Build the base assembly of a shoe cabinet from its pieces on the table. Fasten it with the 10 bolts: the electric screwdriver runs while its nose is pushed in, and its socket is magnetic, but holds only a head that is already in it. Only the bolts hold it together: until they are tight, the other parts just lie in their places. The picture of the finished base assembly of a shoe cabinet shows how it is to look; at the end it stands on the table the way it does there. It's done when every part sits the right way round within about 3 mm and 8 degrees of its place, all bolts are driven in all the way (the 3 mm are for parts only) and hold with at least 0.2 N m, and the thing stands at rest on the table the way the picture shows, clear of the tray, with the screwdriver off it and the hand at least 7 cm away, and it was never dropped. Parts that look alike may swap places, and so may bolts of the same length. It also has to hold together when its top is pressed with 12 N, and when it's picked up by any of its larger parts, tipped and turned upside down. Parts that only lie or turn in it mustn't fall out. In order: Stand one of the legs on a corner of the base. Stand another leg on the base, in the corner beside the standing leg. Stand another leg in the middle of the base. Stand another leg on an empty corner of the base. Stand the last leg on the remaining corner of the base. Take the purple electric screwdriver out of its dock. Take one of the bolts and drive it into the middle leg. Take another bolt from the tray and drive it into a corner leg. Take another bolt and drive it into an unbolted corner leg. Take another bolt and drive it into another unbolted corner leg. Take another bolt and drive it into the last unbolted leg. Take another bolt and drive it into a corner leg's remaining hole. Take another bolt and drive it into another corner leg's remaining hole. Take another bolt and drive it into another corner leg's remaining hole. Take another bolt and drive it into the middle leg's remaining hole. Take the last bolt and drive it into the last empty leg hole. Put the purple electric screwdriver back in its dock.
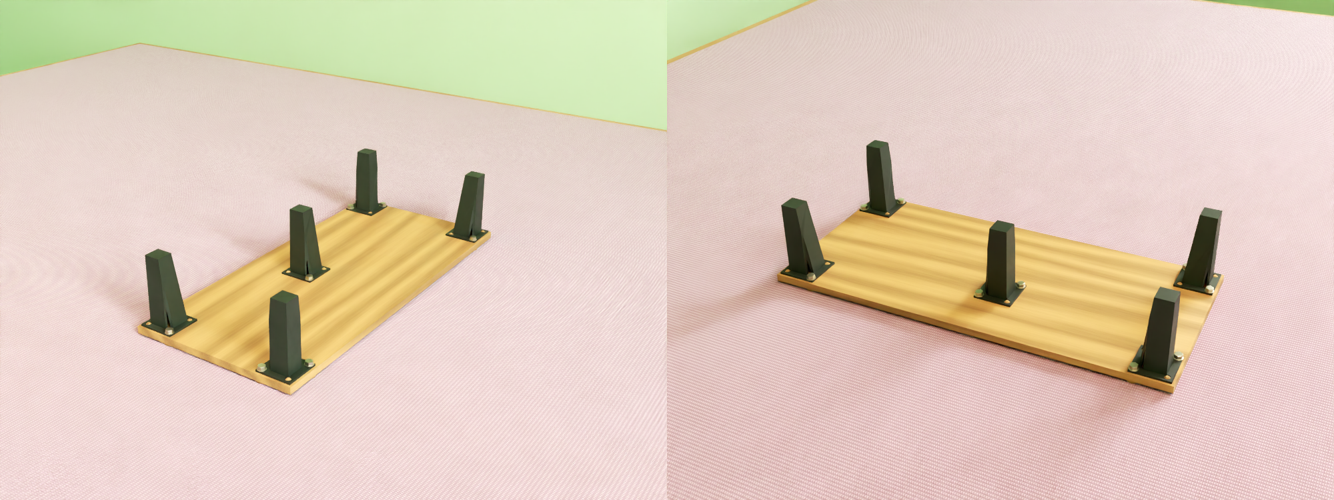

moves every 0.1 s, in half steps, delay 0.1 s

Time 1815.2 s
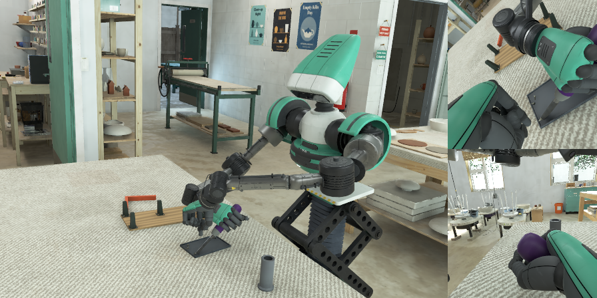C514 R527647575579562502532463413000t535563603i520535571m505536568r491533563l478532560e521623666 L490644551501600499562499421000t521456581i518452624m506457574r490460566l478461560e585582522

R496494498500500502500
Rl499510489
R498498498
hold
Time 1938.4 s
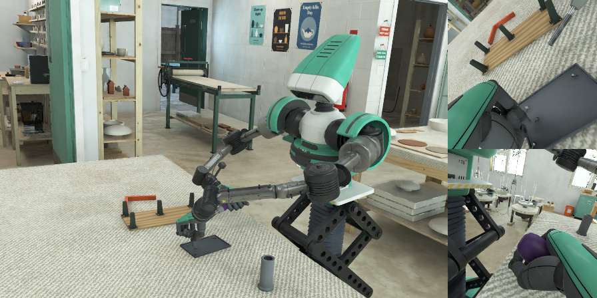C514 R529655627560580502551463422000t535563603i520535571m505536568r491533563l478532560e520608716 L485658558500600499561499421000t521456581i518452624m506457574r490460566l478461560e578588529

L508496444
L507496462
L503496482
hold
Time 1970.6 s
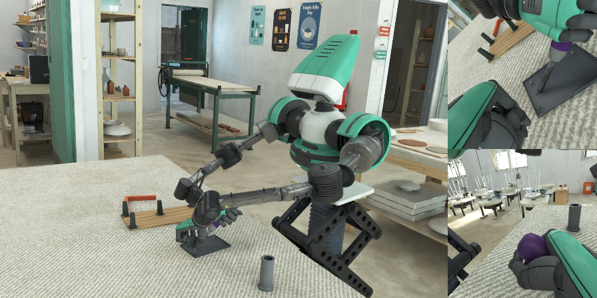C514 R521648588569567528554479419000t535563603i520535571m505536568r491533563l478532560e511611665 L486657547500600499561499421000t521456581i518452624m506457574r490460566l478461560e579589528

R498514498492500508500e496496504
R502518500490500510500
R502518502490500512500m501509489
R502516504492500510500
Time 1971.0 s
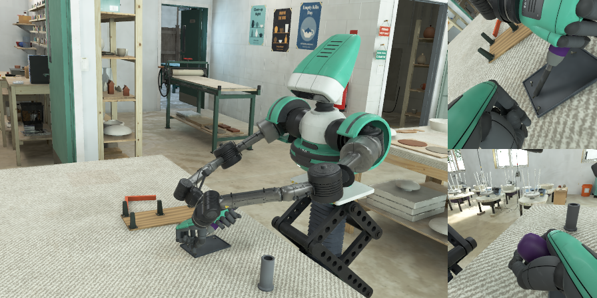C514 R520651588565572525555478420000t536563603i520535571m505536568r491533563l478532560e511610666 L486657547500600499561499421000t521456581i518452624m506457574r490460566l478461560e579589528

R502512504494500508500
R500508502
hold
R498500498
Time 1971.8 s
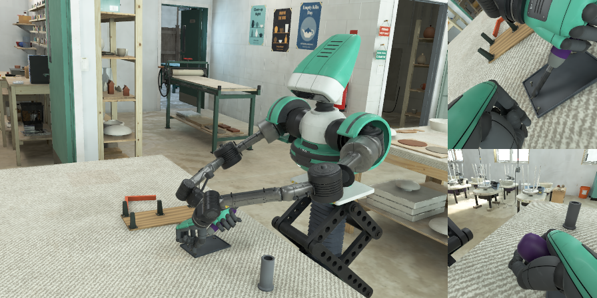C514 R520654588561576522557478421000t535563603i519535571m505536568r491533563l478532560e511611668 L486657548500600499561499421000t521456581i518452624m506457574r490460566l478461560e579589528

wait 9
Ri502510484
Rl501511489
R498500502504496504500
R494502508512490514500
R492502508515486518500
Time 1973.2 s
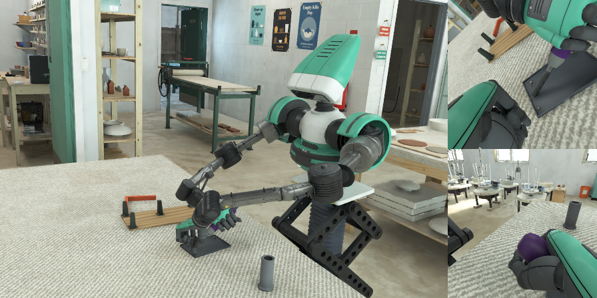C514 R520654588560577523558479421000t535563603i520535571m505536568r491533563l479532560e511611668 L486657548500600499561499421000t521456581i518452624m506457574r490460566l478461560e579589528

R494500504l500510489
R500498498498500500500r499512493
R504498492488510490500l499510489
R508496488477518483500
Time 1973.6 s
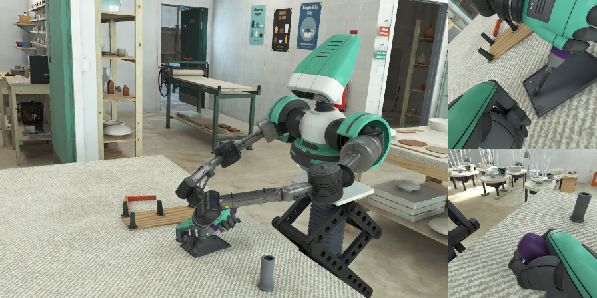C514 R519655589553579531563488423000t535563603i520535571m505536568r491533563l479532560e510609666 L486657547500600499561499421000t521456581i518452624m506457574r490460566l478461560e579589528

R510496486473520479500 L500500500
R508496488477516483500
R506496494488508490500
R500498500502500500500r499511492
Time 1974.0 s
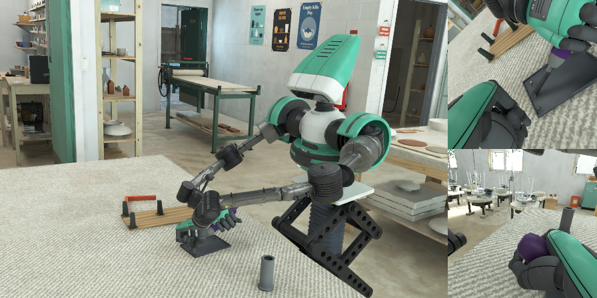C514 R521654586566575510550467420000t535563603i520535571m505536568r491533563l478532560e513615671 L486657547500600499561499421000t521456581i518452624m506457574r490460566l478461560e579589528

R496500508514490512500
R496500512517486515500
R500498510510490510500
R508498512502496506500
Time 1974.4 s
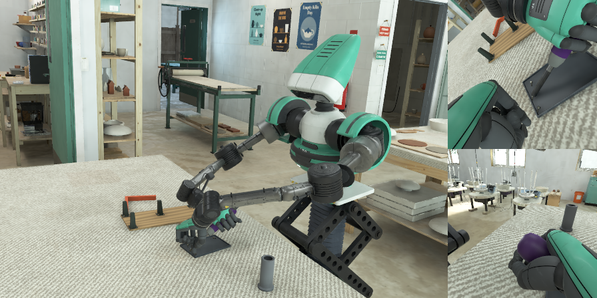C514 R520655588560577520556477421000t535563603i520535571m505536568r491533563l478532560e511612669 L486657547500600499561499421000t521456581i518452624m506457574r490460566l478461560e579589528

R519500517494500510500e493500538
R523500521488500514500
R521500519488500514500
R514500512490500510500
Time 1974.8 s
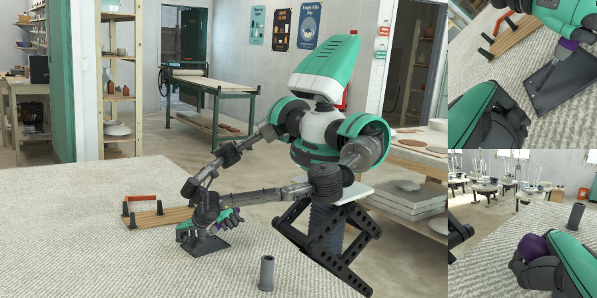C514 R524655591555582517558477422000t535563603i520535571m505536568r491533563l478532560e511613678 L486657548500600499561499421000t521456581i518452624m506457574r490460566l478461560e579589528

hold
hold
R500498500r498511492
hold
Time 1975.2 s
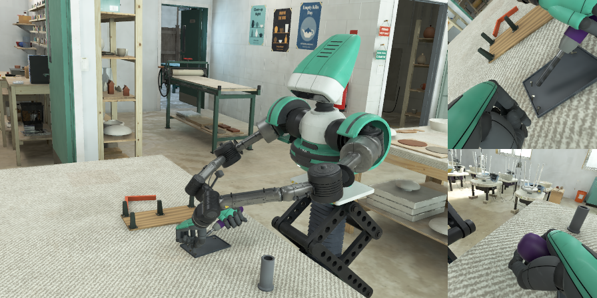C514 R525656592552584515559477423000t535563603i520535571m505536568r491533563l478532560e511613679 L486657547500600499561499421000t521456581i518452624m506457574r490460566l478461560e579589528

hold
hold
hold
hold
hold
hold
hold
Rr499511492
hold
hold
hold
hold
hold
hold
hold
hold
hold
hold
hold
Rr499512492
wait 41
Rr499511492
hold
hold
hold
hold
hold
hold
hold
hold
hold
hold
hold
hold
hold
hold
hold
hold
hold
hold
hold
Rl499510490
hold
hold
hold
hold
hold
Rl500510489
hold
hold
hold
hold
hold
hold
hold
hold
hold
Rr498511492
hold
hold
hold
hold
hold
hold
hold
Rr499512492
Rl500511489
hold
hold
hold
hold
hold
hold
hold
hold
hold
hold
hold
Rl500510489
hold
Rr499511492
hold
hold
hold
hold
hold
hold
hold
hold
hold
hold
hold
hold
hold
hold
hold
hold
Rl499510489
hold
hold
hold
hold
Rl500510489
hold
hold
hold
hold
hold
hold
hold
hold
Rm502510489
hold
hold
hold
hold
hold
hold
Rm501509489
Ri502510483
hold
hold
hold
hold
hold
hold
hold
hold
hold
Rr499512492
hold
hold
Ri502510484
hold
Rl501510489
hold
hold
hold
hold
hold
Rl500510489
hold
hold
hold
Rm500509489l499510489
hold
hold
Rm501509489
hold
hold
hold
hold
hold
hold
hold
hold
hold
Rm502509489
Rr498511492
hold
hold
hold
hold
hold
hold
Rr499511492
hold
hold
Rm501509488
hold
Rl500510488
hold
hold
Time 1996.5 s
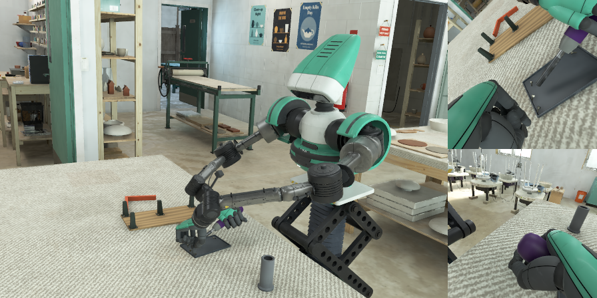C514 R525656592552584515559477423000t536563603i520535571m505536568r491533563l478532559e511613679 L486657547500600499561499421000t521456581i518452624m506457574r490460566l478461560e579589528

hold
hold
Ri501510484
Rl500511489
Rm501509489
Rr499512492
hold
hold
hold
hold
hold
hold
hold
Ri502510484
hold
hold
Rl500511490
hold
hold
hold
hold
hold
Rl499510489
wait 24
Rl500510488
hold
hold
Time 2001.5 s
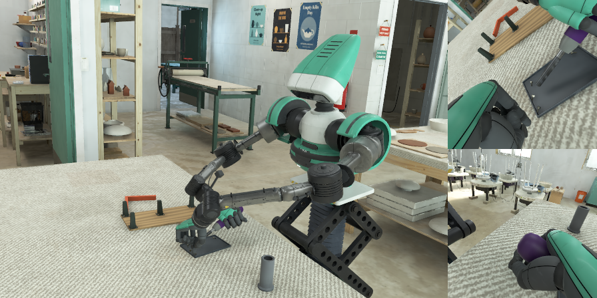C514 R525656592552584515559477423000t535563603i520535571m505536568r491533563l478532559e511613679 L486657547500600499561499421000t521456581i518452624m506457574r490460566l478461560e579589528

hold
hold
hold
hold
hold
Rl500511489
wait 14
Rl500511490
hold
hold
Rl499510489
hold
hold
hold
hold
hold
hold
hold
hold
hold
hold
hold
Rm501510490
hold
hold
Ri502510483
Rm501509489l500510489
hold
hold
hold
hold
hold
hold
hold
hold
hold
Rm501509488
hold
hold
hold
hold
hold
hold
hold
hold
hold
hold
Rr498511492
Ri502510484
hold
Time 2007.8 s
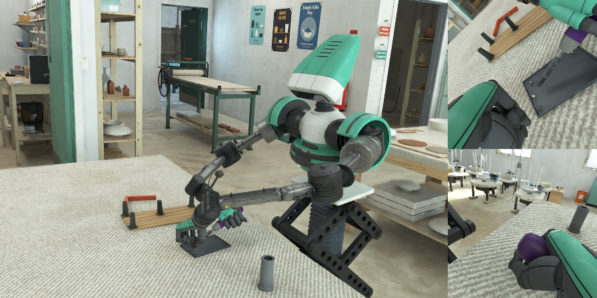C514 R525656592552584515559477423000t535563603i520535571m506536568r490533563l478532559e511613679 L486657547500600499561499421000t521456581i518452624m506457574r490460566l478461560e579589528

hold
hold
hold
Rm502509489
Rl500510488
Rr499511492
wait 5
Rl500511489
hold
Rm501509488
hold
hold
hold
hold
Rr499512493
Rm501509489
hold
hold
hold
R500498508
R501496520498500500500r499511492
R501494542496502498500l500510490
R504492566492504496500
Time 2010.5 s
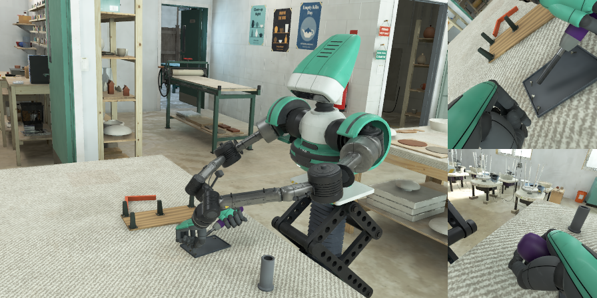C514 R525656594553584515559477423000t536563603i520535571m506536568r491533563l478532559e511613681 L486657547500600499561499421000t521456581i518452624m506457574r490460566l478461560e579589528

R507494584492504494500 L496498506
R511496592492504494500 L491500516
R511496594492504494500e519482595 L481502537
R507494594492504494500l499510489 L468502561
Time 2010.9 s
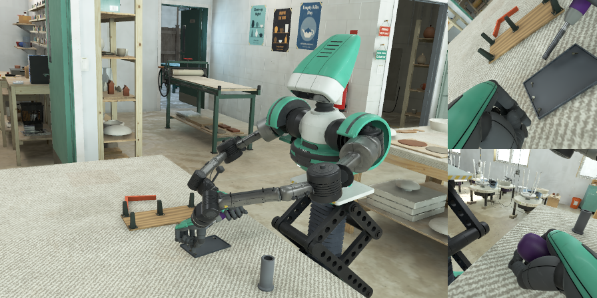C514 R527655612556582508555470422000t535563603i520535571m506536568r491533563l478532560e515612704 L484658550500600499561499421000t521456581i518452624m506457574r490460566l478461560e577589530

R503492580492504494500 L462502575500500498500e459496539
R502494558 L463504579
R503498532498500496500 L472510561
R502500512 L485520535
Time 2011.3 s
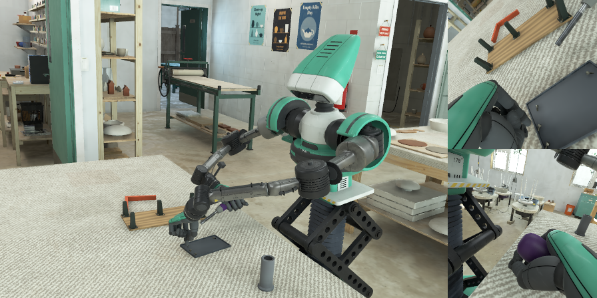C514 R528654625559581502552464423000t536563603i520535571m505536568r491533563l478532560e518608715 L478658563501600499561499421000t521456581i518452624m506457574r490460566l478461560e570589537

L498524512
L506518506
L510506506
L512504508
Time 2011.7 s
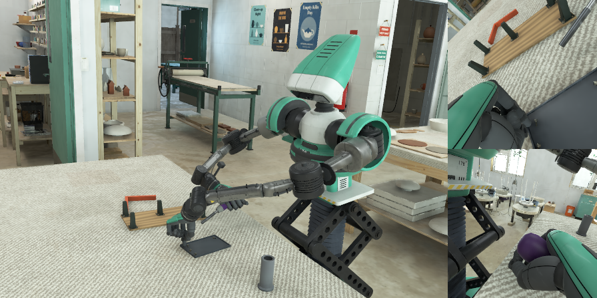C514 R528654627560580503552463423000t535563603i520535571m505536568r491533563l478532560e519608716 L476662568501600499561499421000t521456581i518453624m506457574r490460566l478461560e568591540

L512500508i499499500
L512500506
Rl500511489 L512500502
Ri501510484 L510500500
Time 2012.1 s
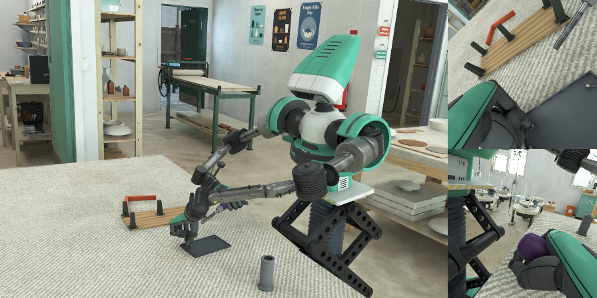C514 R528654627560580503552464423000t535563603i520535571m505536568r491533563l478532560e519608716 L479663569501600499561499421000t521456581i517454624m506457574r490460566l478461560e570591538

L508500500
L506500500i499497501
L504500498
Li499496501
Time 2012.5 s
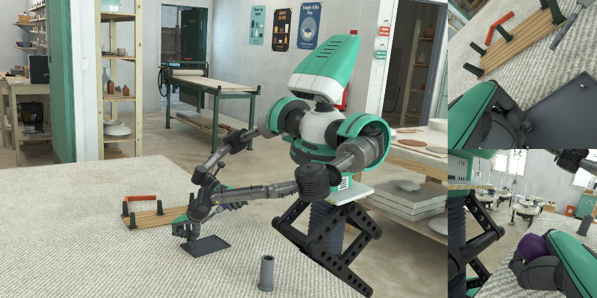C514 R528654627560580503552464423000t535563603i519535571m505536568r491533563l478532560e519608716 L480663569501600499561499421000t521456581i517454624m506457574r490460566l478461560e572591536

L502496500
L500490500
L502484488
Rl500510489 L507480466i500498501e511486484
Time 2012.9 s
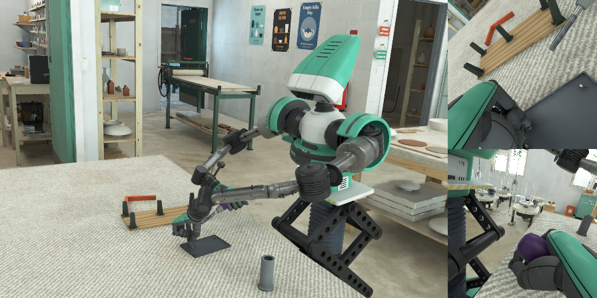C514 R528654627560580503552464423000t535563603i519535571m505536568r491533563l478532560e519608716 L480662569501600499561499421000t521456581i517453624m506457574r490460566l478461560e572591536

L514484445
R500496500i502510484 L518488431i500499500
L520492429
L518494429
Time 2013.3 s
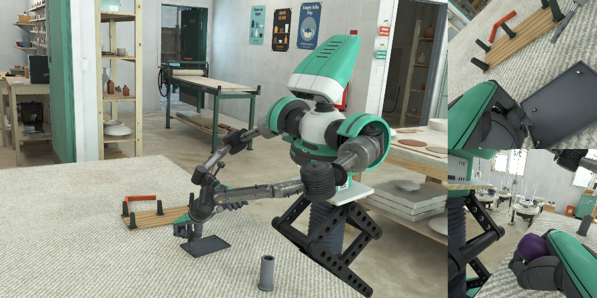C514 R528654627560580503552464423000t535563603i520535571m505536568r491533563l478532560e519608716 L483659557501600499561499421000t521456581i517452624m506457574r490460566l478461560e577589530

L516496443
L509496462
L505498482e502492498
L502498494
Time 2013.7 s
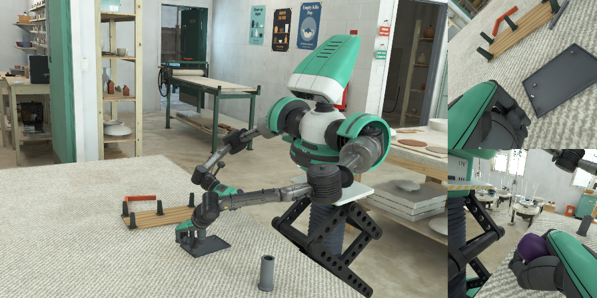C514 R528654627560580503552464423000t535563603i520535571m505536568r491533563l478532560e519608716 L486658547501600499561499421000t521456581i517452624m506457574r490460566l478461560e579590529

hold
hold
hold
hold
hold
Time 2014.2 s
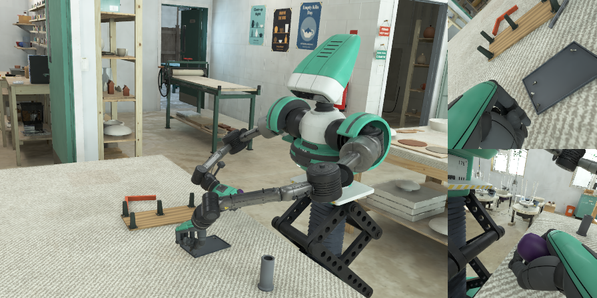C514 R528654627560580503552464423000t535563603i520535571m505536568r491533563l478532560e519607716 L486658546501600499561499421000t521456581i517452624m506457574r490460566l478461560e578589529

hold
hold
hold
hold
hold
Rl499510489
hold
Rr498511492
hold
hold
hold
hold
Rl500510489
hold
Rr499511492
hold
hold
hold
hold
hold
hold
hold
Rr499511492
hold
hold
hold
hold
hold
hold
Rl501511489
hold
hold
hold
hold
Rl499510489
hold
hold
hold
hold
hold
hold
hold
hold
hold
hold
hold
hold
hold
hold
hold
hold
Rr500512492
hold
hold
hold
Rr499511492
hold
Rr498511492
hold
Rm501510490
hold
hold
Rm501509489
hold
hold
hold
hold
Ri502510483
hold
hold
hold
hold
hold
hold
hold
hold
hold
hold
hold
Rm501509488
hold
hold
hold
Ri502510484
hold
hold
hold
hold
hold
hold
hold
hold
hold
hold
hold
hold
Rr499512493
hold
hold
hold
hold
Rm501509489
Rr499511492
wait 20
Rr498511492
hold
hold
hold
hold
hold
Rr499511492
hold
hold
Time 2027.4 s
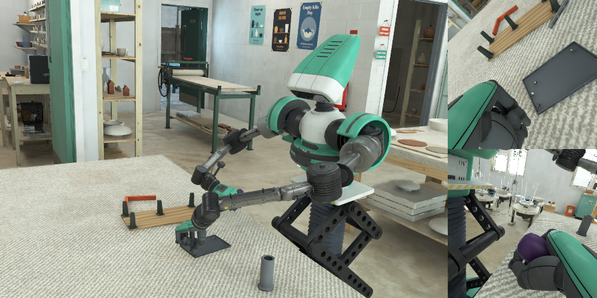C514 R528654627560580503552464423000t535563603i520535571m505536568r491533563l478532560e519607716 L486658546501600499561499421000t521456581i517452624m506456574r490460566l478461560e578589529

hold
hold
hold
hold
hold
Ri501510484
hold
Rm502509489
hold
hold
hold
Rr499511492
hold
hold
Rm501509489
Ri502510484
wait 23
Rr500512492
hold
hold
hold
hold
Rr498511492
hold
hold
hold
hold
hold
Rm500509489
hold
hold
hold
Rm501509489
hold
hold
hold
hold
hold
Rm502509489
hold
hold
hold
hold
hold
hold
hold
hold
hold
hold
hold
hold
hold
hold
hold
hold
hold
Rm501509489
hold
hold
Ri502510483
hold
hold
hold
hold
hold
hold
hold
hold
hold
hold
hold
hold
hold
hold
Ri502510484
hold
hold
hold
hold
hold
hold
hold
hold
hold
hold
hold
hold
hold
hold
hold
hold
hold
R498498494498496506500
R494498486498490510500
R491500474497484516500r499512493
R489502464495478520500
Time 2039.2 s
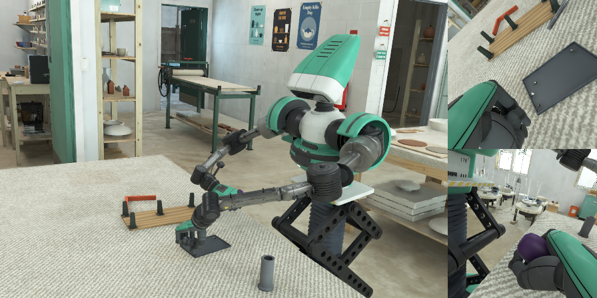C514 R527654625557582505557465425000t535563603i520535571m505536568r491533563l478532560e518608714 L486658546501600499561499421000t521456581i517452624m506457574r490460566l478461560e578589529

R487500458493474522500
R485498458491472524500
R485500458491472524500
R487498456489472524500r499511492
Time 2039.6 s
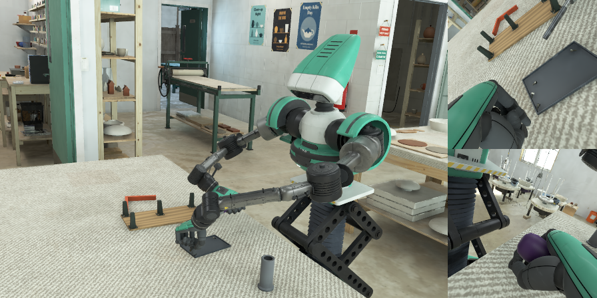C514 R523655616540591510576473442000t535563603i520535571m505536568r491533563l478532560e513611700 L486658546501600499561499421000t521456581i517452624m506456574r490460566l478461560e578589529

R487498456487472522500
R487498458487472520500
R487500458485472521500e484492446
R487500456483472521500
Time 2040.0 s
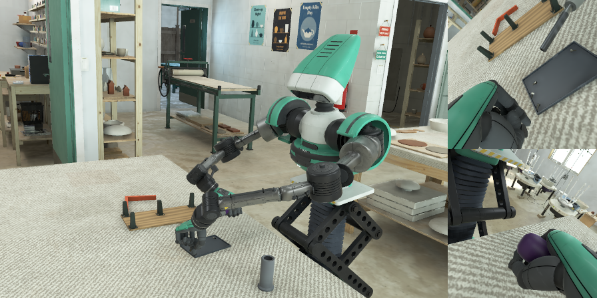C514 R520656608527596509588479458000t535563603i520535571m505536568r491533563l478532560e511611691 L486658546501600499561499421000t521456581i517452624m506457574r490460566l478461560e578589529

R485500458483472519500
R485500460483472517500
R483500463481472517500
R485500462480472515500
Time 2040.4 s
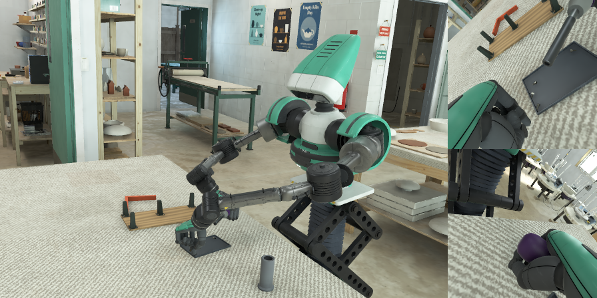C514 R516657599513599501597487479000t535563603i520535571m505536568r491533563l478532560e509609680 L486658546501600499561499421000t521456581i517452624m506457574r490460566l478461560e578589529

R487500468482476513500
R491500474484480511500
R493498484490488506500
hold
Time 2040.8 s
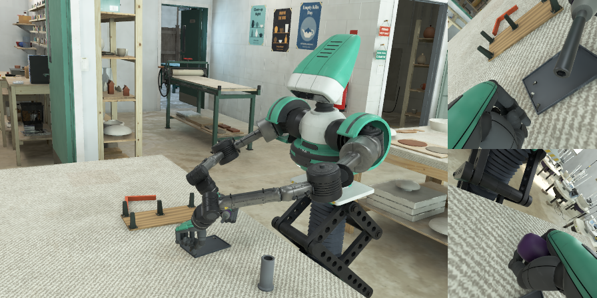C514 R513657593506599491600494498000t535563603i520535571m505536568r491533563l478532560e508608673 L486658546501600499561499421000t521456581i517452624m506457574r490460566l478461560e578589529

hold
R500498500498500500500r499511492
hold
hold
hold
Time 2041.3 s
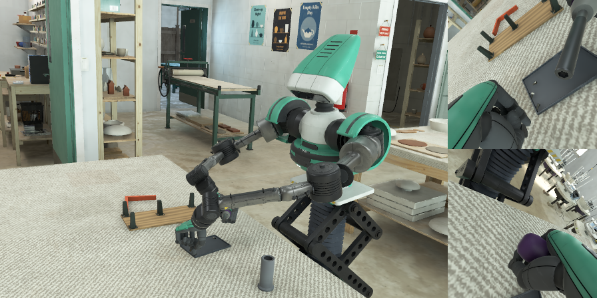C514 R513657592506599490600494498000t535563603i520535571m505536568r491533563l478532560e508608673 L486658546501600499561499421000t521456581i517452624m506457574r490460566l478461560e578589529

Rl500511489
hold
hold
hold
hold
hold
Rr498511492
hold
Ri501510483l500510489
hold
hold
hold
hold
hold
Rr499511492
hold
hold
hold
Ri502510484
Rl499510489
hold
hold
hold
hold
hold
hold
hold
hold
hold
hold
Rr499511492l500510489
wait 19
Rl501511489
hold
hold
hold
Rm500509488
Rl499510489
hold
hold
Rm501509489
hold
hold
hold
hold
hold
hold
Rm502509489
hold
hold
hold
hold
hold
hold
hold
hold
hold
hold
Rm501509489
hold
hold
hold
hold
hold
hold
hold
hold
hold
hold
hold
R502496500500502500500
R504494498506508498500
R508492496512514496500
R514486492520524493500
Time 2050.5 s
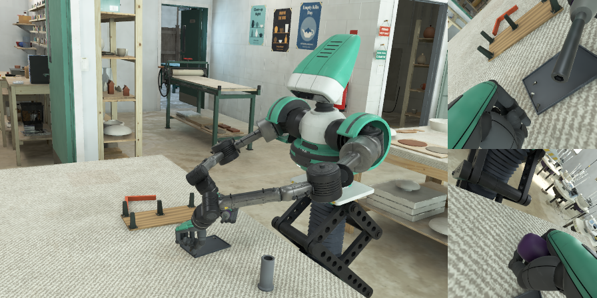C514 R514657592506600493600493494000t535563603i520535571m505536568r491533563l478532560e508608672 L486658546501600499561499421000t521456581i517452624m506457574r490460566l478461560e578589529

R516480489526532489500
R518476489528538485500
R516476491525538483500
R516480491525538481500e500496496
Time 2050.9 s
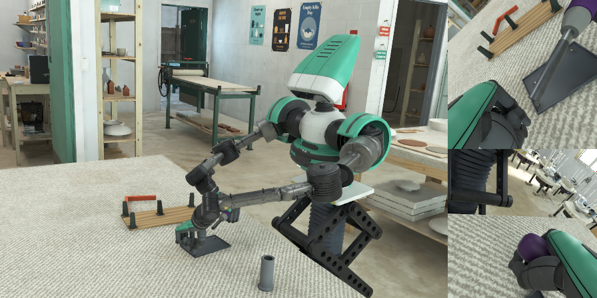C514 R517653591516598509594488469000t535563603i520535571m505536568r491533563l478532560e509608669 L486658546501600499561499421000t521456581i517452624m506457574r490460566l478461560e578589529

R516480489523536481500
R516480487521536479500
R516482489519538475500
R514482492519538473500
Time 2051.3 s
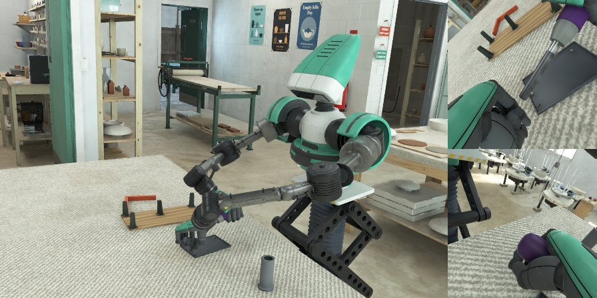C514 R522649588537591520578481440000t535563603i520535571m505536568r491533563l478532560e509609669 L486658546501600499561499421000t521456581i517452624m506457574r490460566l478461560e578588529

R514484494517538473500
R514482494513538474500
R514482496511536472500
R514480498509536470500
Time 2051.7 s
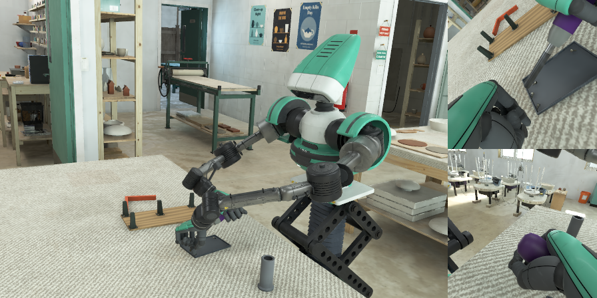C514 R525645587560579516554476419000t535563603i520535571m505536568r491533563l478532560e511613674 L486658546501600499561499421000t521456581i517452624m506457574r490460566l478461560e578588529

R512484498507536470500
R506494496503530476500e509516536
R500508494501522484500
R494516492500510492500
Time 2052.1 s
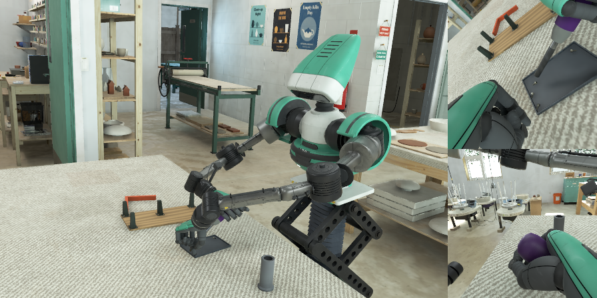C514 R527643585574567506532471410000t535563603i520535571m505536568r491533563l478532560e513616680 L486658546501600499561499421000t521456581i517452624m506457574r490460566l478461560e578589529

R492514494
R496508496
hold
hold
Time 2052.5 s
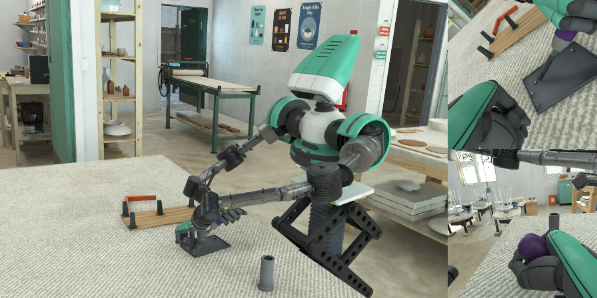C514 R526646584577564504529471409000t535563603i520535571m505536568r491533563l478532560e514617679 L486658546501600499561499421000t521456581i517452624m506457574r490460566l478461560e578589529

hold
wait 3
R500498502500502502500
R500500500
R498502498500500502500
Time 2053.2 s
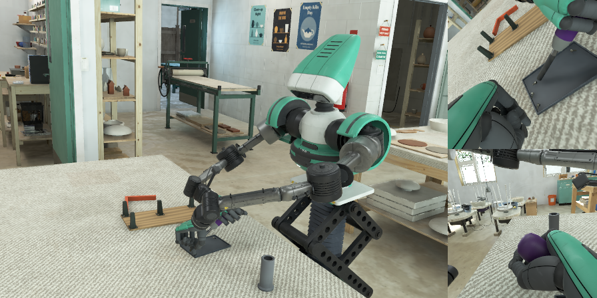C514 R526646584576565503528471409000t535563603i520535571m505536568r491533563l478532560e514617680 L486658546501600499561499421000t521456581i517452624m506457574r490460566l478461560e578589529

R496504498
R496506496
hold
R498500498
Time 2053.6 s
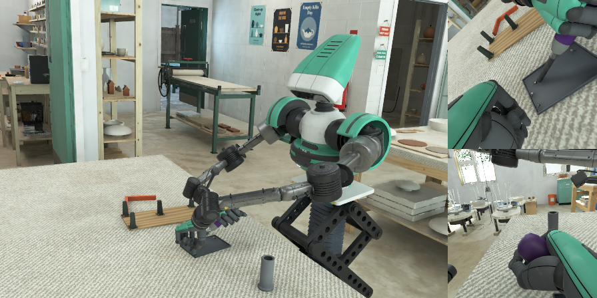C514 R525647584576565504529471409000t535563603i520535571m505536568r491533563l478532560e514617679 L486658546501600499561499421000t521456581i517452624m506457574r490460566l478461560e578589529

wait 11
R500500502
hold
hold
hold
hold
hold
hold
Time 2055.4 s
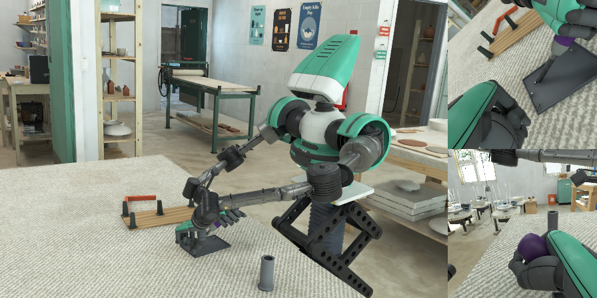C514 R525648584576565503529471409000t535563603i520535571m505536568r491533563l478532560e514617678 L486658546501600499561499421000t521456581i517452624m506457574r490460566l478461560e578589529

hold
hold
hold
hold
Rm501510490
hold
hold
hold
R500500500
R500502500m501509489
hold
hold
hold
hold
hold
hold
hold
hold
hold
hold
hold
hold
hold
hold
Rm501509488
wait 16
Rr498512493
hold
hold
hold
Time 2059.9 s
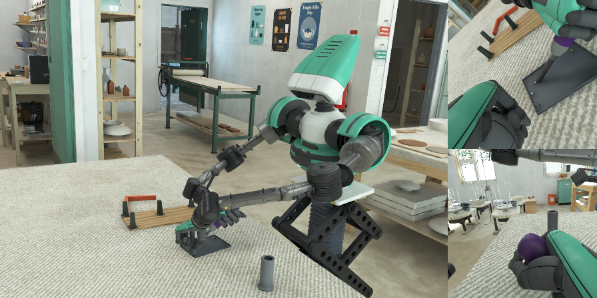C514 R525648584575566503529471409000t535563603i520535571m505536568r491533563l478532560e514617678 L486658546501600499561499421000t521456581i517452624m506457574r490460566l478461560e578589529

Rr499511492
Rm501509489
hold
hold
hold
hold
Ri502510483
hold
hold
hold
hold
hold
hold
hold
hold
hold
hold
hold
hold
hold
hold
hold
hold
Rr499511492
hold
hold
hold
hold
hold
hold
Ri502510484
Rm502509489
hold
hold
hold
hold
hold
Rm501509489
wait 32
Rm500509489
hold
hold
Rm501509489
hold
hold
hold
hold
hold
hold
Rm502509489
hold
hold
hold
R502496496502502498500
R504494494502504498500i501510483
R502492494500504500500
R500492496
